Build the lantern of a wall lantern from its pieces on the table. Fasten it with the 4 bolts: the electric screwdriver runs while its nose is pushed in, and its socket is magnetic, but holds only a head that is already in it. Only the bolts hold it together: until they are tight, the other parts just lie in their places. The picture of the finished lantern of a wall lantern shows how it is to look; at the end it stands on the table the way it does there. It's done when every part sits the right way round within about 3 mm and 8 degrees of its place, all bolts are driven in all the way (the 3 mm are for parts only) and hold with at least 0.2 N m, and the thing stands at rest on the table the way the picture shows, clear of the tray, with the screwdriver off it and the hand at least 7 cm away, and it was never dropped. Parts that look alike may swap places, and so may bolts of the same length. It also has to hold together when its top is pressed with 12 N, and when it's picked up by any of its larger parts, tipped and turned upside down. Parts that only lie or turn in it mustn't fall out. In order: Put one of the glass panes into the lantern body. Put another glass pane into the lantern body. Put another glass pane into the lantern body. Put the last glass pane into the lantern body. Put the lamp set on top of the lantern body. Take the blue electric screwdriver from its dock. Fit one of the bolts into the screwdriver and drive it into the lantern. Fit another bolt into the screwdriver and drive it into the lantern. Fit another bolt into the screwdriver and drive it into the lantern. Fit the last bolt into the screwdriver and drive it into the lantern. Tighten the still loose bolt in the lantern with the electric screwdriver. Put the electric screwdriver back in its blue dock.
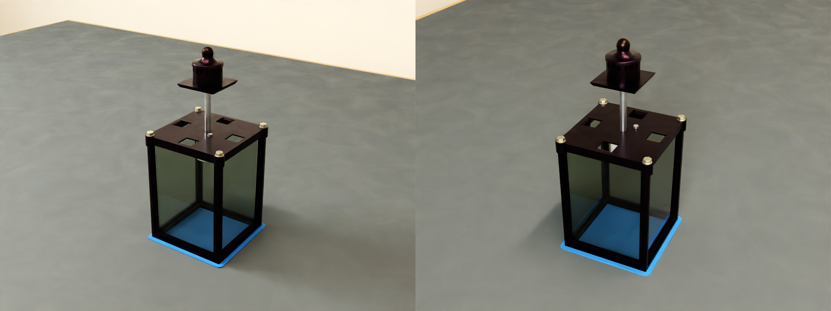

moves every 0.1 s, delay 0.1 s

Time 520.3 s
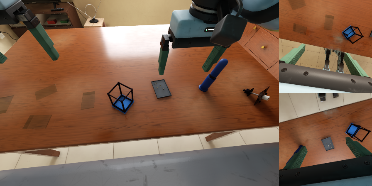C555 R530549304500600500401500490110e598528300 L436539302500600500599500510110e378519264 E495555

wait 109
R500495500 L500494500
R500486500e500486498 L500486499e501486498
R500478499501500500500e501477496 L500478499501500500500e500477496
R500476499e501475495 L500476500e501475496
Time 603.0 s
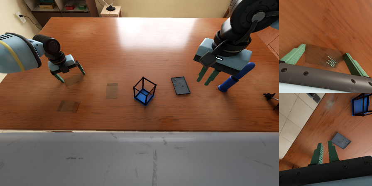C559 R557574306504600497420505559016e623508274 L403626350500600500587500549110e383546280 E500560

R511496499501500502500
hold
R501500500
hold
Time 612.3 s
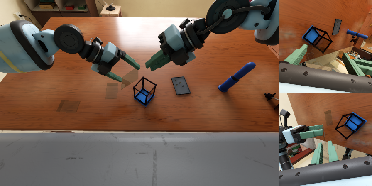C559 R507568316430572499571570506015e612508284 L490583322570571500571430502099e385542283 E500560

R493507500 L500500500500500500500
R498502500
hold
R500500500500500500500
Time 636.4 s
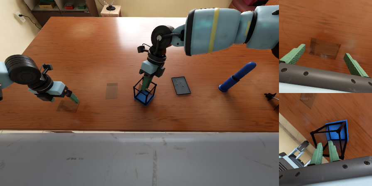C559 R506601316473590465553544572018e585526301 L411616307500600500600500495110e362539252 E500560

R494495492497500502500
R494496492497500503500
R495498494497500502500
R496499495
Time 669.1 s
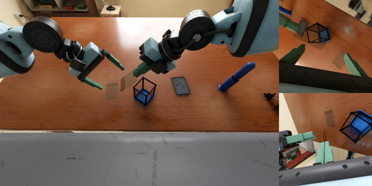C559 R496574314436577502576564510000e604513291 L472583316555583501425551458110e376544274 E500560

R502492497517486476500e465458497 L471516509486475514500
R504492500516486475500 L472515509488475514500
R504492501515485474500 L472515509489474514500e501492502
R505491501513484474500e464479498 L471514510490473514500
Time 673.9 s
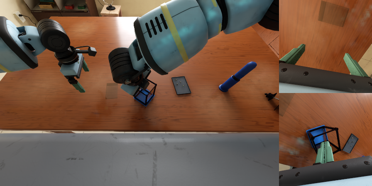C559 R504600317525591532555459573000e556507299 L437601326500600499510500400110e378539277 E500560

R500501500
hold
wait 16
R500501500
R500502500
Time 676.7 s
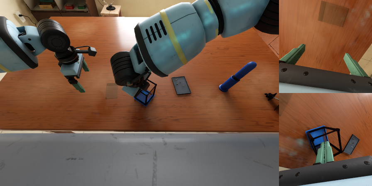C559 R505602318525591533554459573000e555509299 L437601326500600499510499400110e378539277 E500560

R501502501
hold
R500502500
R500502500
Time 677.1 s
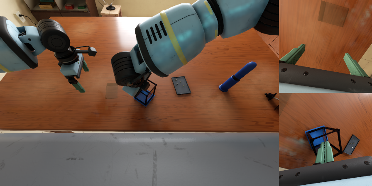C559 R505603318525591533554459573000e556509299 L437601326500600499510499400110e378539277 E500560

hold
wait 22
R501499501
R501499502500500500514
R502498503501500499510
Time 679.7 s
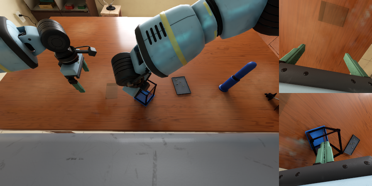C559 R505603318525591533554459573000e556510299 L437601326500600499510499400110e378539277 E500560

R504496505502500499507
R505495507503500498500
R506495509503500498511
R506495509503500498500
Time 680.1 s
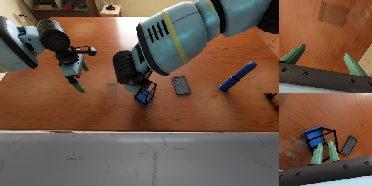C559 R506602320526590535554457572017e556508299 L437601326500600499510499400110e378539277 E500560

R507494509503500498500
R506495507502500498500
R505497506502500498500
R505499505502500498500
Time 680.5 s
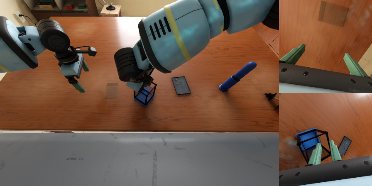C559 R509599324529588539552452570024e557507299 L437601326500600499510499400110e378539277 E500560

R504500505
R503500504
R503500504
R502500503
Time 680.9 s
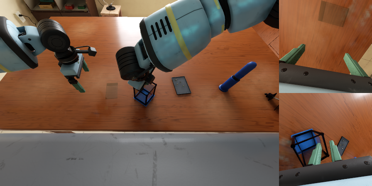C559 R511599326530586540551450570024e557507299 L437601326500600499510499400110e378539277 E500560

hold
hold
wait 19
R501500500500500500491
hold
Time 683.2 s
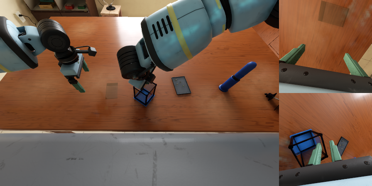C559 R512599327530586540551450570024e558507299 L437601326500600499510499400110e378539277 E500560

hold
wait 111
R500499500
R499494499 L505503500
R498487497 L512506500
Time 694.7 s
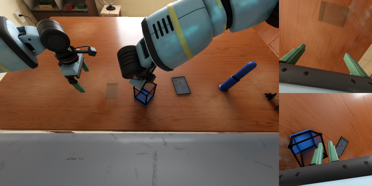C559 R512598327530586540551450570015e558507299 L437601326500600499510500400110e378539277 E500560

R501478495499500501500 L522510500
R508470494498500502500 L530515500
R521471490495500504500 L537518500
R535478485492500506500e550483488 L540520500
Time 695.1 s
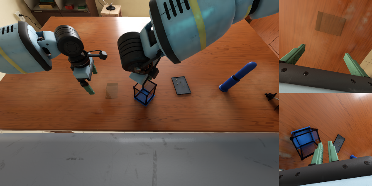C559 R514588325528588538552452571015e563501297 L448606326500600499510499400110e384541281 E500560

R542484484490500507500 L539520500e528509519
R543485483489500508500 L535518500
R542485483489500508500 L527513500
R543486482490501507500e565514478 L518509499
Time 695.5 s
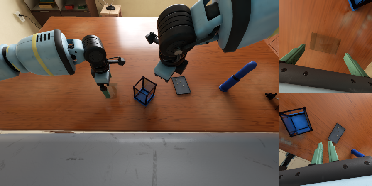C559 R532580317518595525557469577015e587496291 L463614326500600499510499400110e396545290 E500560

R543485482490501507500 L509504500
R544485483489500507500
R540486484490500507500e549518467
R536487485491500507500
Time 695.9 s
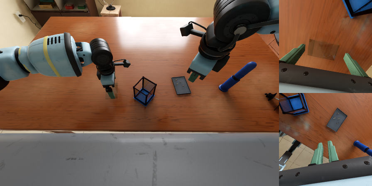C559 R548575311508599512559485579015e614501279 L467616326500600499510499400110e399547292 E500560

R529490489492500505500
R520492493495500503500
R510497496497500501500
hold
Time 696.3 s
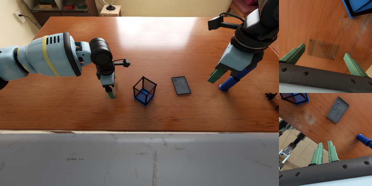C559 R561569306500600501559500580015e628507268 L467615326500600500510500400110e399547292 E500560

hold
hold
hold
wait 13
L500502501
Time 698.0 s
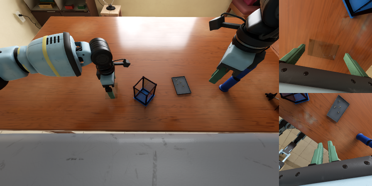C559 R561570306500600500560500580015e628508267 L467615326500600499510499400110e399547291 E500560

L501507502
L501512503
L501516503
L500516503500501500500
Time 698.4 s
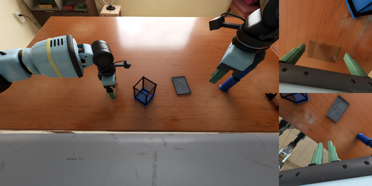C559 R561570306500600500560500580015e628508267 L467618327500600499510499400110e400549292 E500560

L500512502
L501508501
L500506500
L499505499
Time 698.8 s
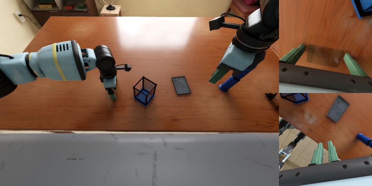C559 R561569306500600500560500580015e628508267 L467624328500600499509499400110e402552292 E500560

hold
hold
hold
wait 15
L500502500500500500475
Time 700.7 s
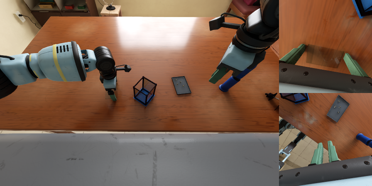C559 R561570306500600500560500580015e628508267 L467625328500600500509500400110e401552292 E500560

hold
hold
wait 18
L500501499
L500496499
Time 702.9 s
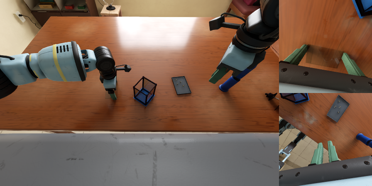C559 R561569306500600500560500580015e628508267 L467625328500600500509500400099e401552292 E500560

L500488500
L500477500500502499500
L500471499500505498500e494483499
Re501503501 L502472496500513494500
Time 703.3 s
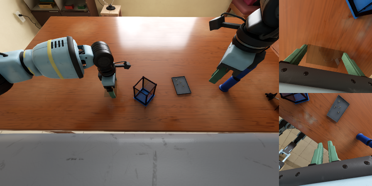C559 R561570306500600500560500580015e628508267 L467618327501600500506500400099e400550291 E500560

L505474492501522490500
R494500502500504503500 L506478489502527487500
R486497504500508506500 L506478491504528486500
R476497506499513511500 L506481491506528486500
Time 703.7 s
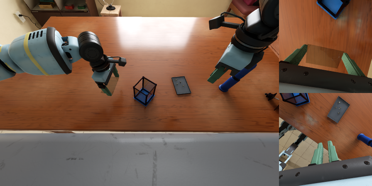C559 R560570306498600500561501579015e628509268 L469608325514599500479503402099e394546288 E500560

R467496508498517515500 L507482490507528486500e481498487
R461494510496520518500 L507482490508528486500
R458494511495522520500e493502509 L507482490510527486500
R456492512493523520500 L507481489512526486500
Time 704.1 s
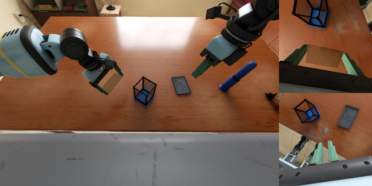C559 R547568309478598499577518562015e626510271 L472600321534594500443521420099e386545283 E500560

R455491511491522520500 L506481489513526486500
R456493511490520520500 L506480490514525486500
R457495511489519520500 L507480491515524486500
R458498510489517518500e489508514 L513480491517524487500e492502490
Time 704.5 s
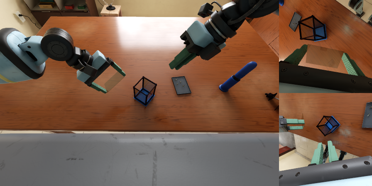C559 R526564314448585499582551527015e622512276 L475590315555583501425551458099e379547276 E500560

R459502509490514516500 L520481490517522487500
R464508506492510512500 L526485492514517489500
R469513503494507508500 L531491494510511492500
R477513502 L528495497506506496500
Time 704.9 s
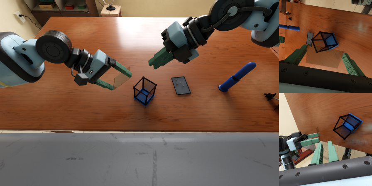C559 R509567318431573499573569504015e617517283 L484584312569572501428569494099e378550275 E500560

R485512501499501502500 L520498499
R493508500 L510499500
L504500500
R500500500
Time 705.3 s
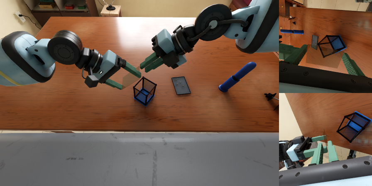C559 R504571318429571499571571501015e612519287 L492583312570571501429570499099e383551279 E500560

hold
hold
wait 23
R498501500
R495503499
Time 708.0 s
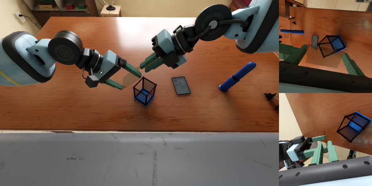C559 R504571318429571499571571501015e612519287 L492583312570571501429570498099e383551279 E500560

R493506498
R492508499
R492508500
R493507500
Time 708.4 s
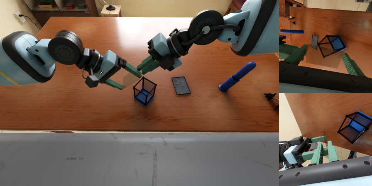C559 R501574318429571499571571501015e610519289 L492583312570571501429570498099e383551279 E500560

R495505500
hold
hold
R500500500500501500485
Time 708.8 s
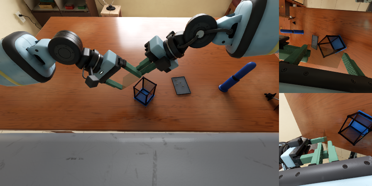C559 R499575318429571499571571501015e608520290 L492583312570571501429570498099e383551279 E500560

hold
hold
hold
hold
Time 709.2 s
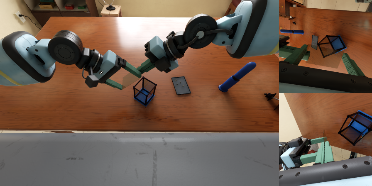C559 R499575318429571499571571501000e608520290 L492583312571571500429571498099e383551279 E500560

R500500500500500500500
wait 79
L500500500500500500514
hold
hold
hold
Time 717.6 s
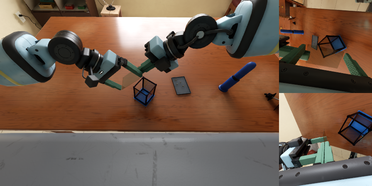C559 R499575318430571499571570501000e608520290 L492583312571571500429571498110e383551279 E500560

hold
L496496500
L490490501
L482485501500500501500e488487492
L475482499500500503500
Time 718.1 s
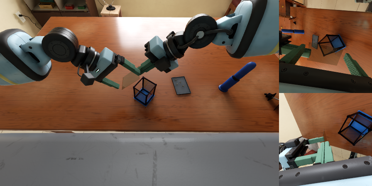C559 R499575318429571499571571501000e608520290 L489580312570571501429570498110e382550278 E500560

R505498497501499500500 L465484497500500510500
R511495493502499500500 L456490495500500517500
R515493491508493498500e512492489 L451493494500500522500
R515492490516486496500 L448494493499500524500e491476491
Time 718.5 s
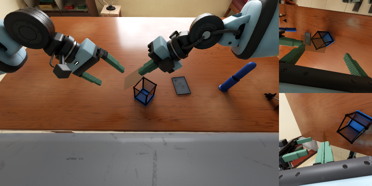C559 R502574316430571500571570504000e610519288 L472574310557582501418557498110e375542273 E500560

R511492492521480494500e508493493 L447494493499500525500
R506491498524478494500 L446492494500501526500
R504499499523477493500 L449498493499500525500
R503495500523476493500 L454496494500500522500
